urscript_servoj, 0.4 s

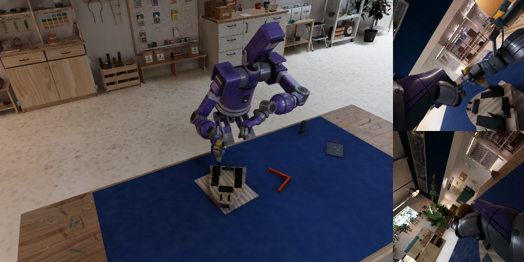R joints 6 26 24 121 -15 -18 135, 488 -413 230, 94 32 4, 32 -95 4, 0, tips 36 63 103, 20 36 70, 5 35 69, -9 32 63. L joints 106 -4 -81 81 64 -36 -3, 479 -312 256, 30 -39 -87, 0 91 -41, 0, tips 35 -65 102, 21 -42 64, 5 -40 64, -10 -38 58. Torso joints 410. Base. Camera 1467 -1018 1104, -77 34 -54, 43 90 -5
servoj([0.0967, 0.4537, 0.4103, 2.1184, -0.2564, -0.3203, 2.3625]) # right
rq_move(255) # right
set_thumb([0.036, 0.063, 0.103]) # right
set_index([0.020, 0.036, 0.070]) # right
set_middle([0.005, 0.035, 0.069]) # right
set_ring([-0.009, 0.032, 0.063]) # right
servoj([1.8556, -0.0731, -1.4108, 1.4103, 1.1168, -0.6253, -0.0605]) # left
rq_move(255) # left
set_thumb([0.035, -0.065, 0.102]) # left
set_index([0.021, -0.042, 0.064]) # left
set_middle([0.005, -0.040, 0.064]) # left
set_ring([-0.010, -0.038, 0.058]) # left
set_torso([0.410])
set_base([0.000, 0.000, 0.0000])

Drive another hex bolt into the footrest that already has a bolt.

servoj([0.0931, 0.4630, 0.4120, 2.1288, -0.2473, -0.3345, 2.3613]) # right
set_thumb([0.034, 0.066, 0.101]) # right
set_index([0.021, 0.044, 0.058]) # right
set_middle([0.005, 0.045, 0.061]) # right
set_ring([-0.009, 0.041, 0.053]) # right
servoj([1.8557, -0.0724, -1.4105, 1.4117, 1.1159, -0.6257, -0.0594]) # left
set_index([0.021, -0.042, 0.065]) # left
set_ring([-0.010, -0.038, 0.059]) # left
